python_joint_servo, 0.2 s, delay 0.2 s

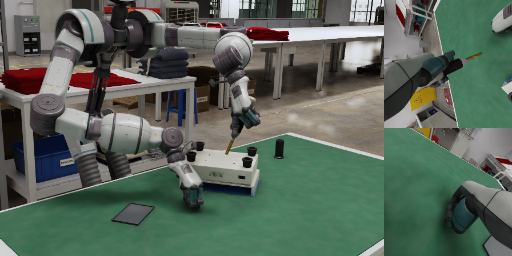R joints 68 45 -74 98 23 -68 83, 742 -221 -2, 2 5 -100, 94 -34 0, 0, tips 24 49 133, 28 66 135, 9 54 91. L joints 111 12 -95 73 57 -65 -7, 907 -72 305, 41 53 -74, -50 81 30, 0, tips 85 -118 98, 31 -49 98, 7 -50 89. Torso joints 501. Base. Camera 1757 -1418 715, -63 73 -26, 75 66 3
right.servo_j([1.195, 0.793, -1.289, 1.710, 0.397, -1.189, 1.448])
right.gripper.move(0.000)
right.move_thumb(0.024, 0.049, 0.133)
right.move_index(0.028, 0.066, 0.135)
right.move_middle(0.009, 0.054, 0.091)
left.servo_j([1.939, 0.206, -1.665, 1.269, 1.001, -1.133, -0.119])
left.gripper.move(0.000)
left.move_thumb(0.085, -0.118, 0.098)
left.move_index(0.031, -0.049, 0.098)
left.move_middle(0.007, -0.050, 0.089)
torso.move(0.501)
base.move(0.000, 0.000, 0.000)

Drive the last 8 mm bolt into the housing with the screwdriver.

right.servo_j([1.196, 0.798, -1.286, 1.719, 0.401, -1.196, 1.445])
right.gripper.move(0.001)
right.move_thumb(0.024, 0.050, 0.132)
right.move_index(0.028, 0.065, 0.134)
right.move_middle(0.009, 0.054, 0.086)
left.servo_j([1.939, 0.208, -1.662, 1.269, 1.007, -1.133, -0.121])
left.move_thumb(0.083, -0.118, 0.098)
left.move_index(0.032, -0.049, 0.091)
left.move_middle(0.008, -0.052, 0.082)
